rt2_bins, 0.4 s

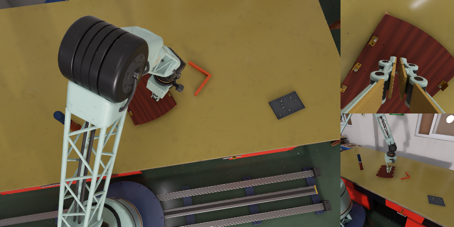R 562 -303 71, 6 17 -98, -74 67 7, 6. Base. Camera 107 -308 1235, 30 -3 -95, -13 -99 -1

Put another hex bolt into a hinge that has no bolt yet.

0 135 154 128 117 128 184 255 128 128 128
